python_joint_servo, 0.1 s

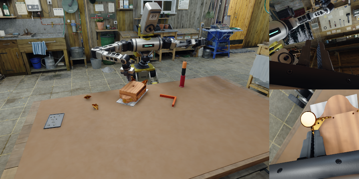R joints 81 67 -86 113 -74 89 -93, 343 -248 866, -26 23 -94, 66 75 0, 4. L joints 66 76 -52 109 -12 71 79, 350 179 1128, -15 -98 -9, 85 -18 49, 15. Torso joints 340. Base. Camera 1609 -569 1407, -86 25 -44, 28 96 0
right.servo_j([1.415, 1.172, -1.494, 1.977, -1.300, 1.555, -1.629])
right.gripper.move(0.004)
left.servo_j([1.148, 1.333, -0.899, 1.900, -0.210, 1.232, 1.384])
left.gripper.move(0.015)
torso.move(0.340)
base.move(0.000, 0.000, 0.000)

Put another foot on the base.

right.servo_j([1.404, 1.179, -1.495, 1.981, -1.304, 1.538, -1.637])
right.gripper.move(0.000)
left.servo_j([1.147, 1.333, -0.899, 1.900, -0.209, 1.232, 1.382])
